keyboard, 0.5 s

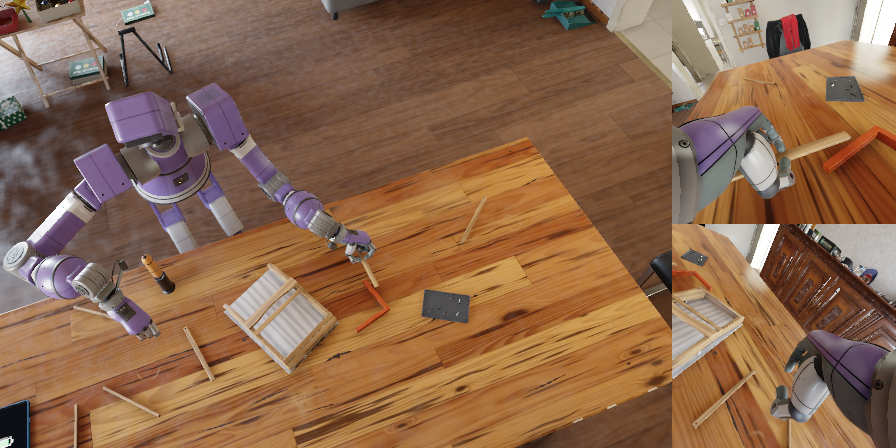R -615 1374 550, 0 100 0, 76 0 -65, 14, tips 18 27 107, 17 67 108, 6 44 74, -10 40 66. L -20 1594 860, 13 93 -35, -93 -1 -38, 3, tips 18 -33 107, 18 -58 108, 7 -45 63, -10 -43 56. Base. Camera 2397, -6 84 53, 100 7 0

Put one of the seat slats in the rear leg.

R> x1 L> a39 r24 s30 i3 e19 j1 x3 thumb 0 1 1
